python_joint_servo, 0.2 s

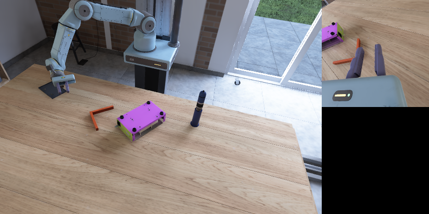R joints 41 66 8 82 67 79 10, 677 -234 148, 75 62 -21, 64 -77 1, 25. Torso joints 563. Base. Camera 1325 409 825, -71 -14 -69, -26 96 7
arm.servo_j([0.724, 1.160, 0.137, 1.429, 1.176, 1.384, 0.170])
arm.gripper.move(0.025)
torso.move(0.563)
base.move(0.000, 0.000, 0.000)

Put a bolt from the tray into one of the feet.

base.move(0.000, -0.050, 0.000)
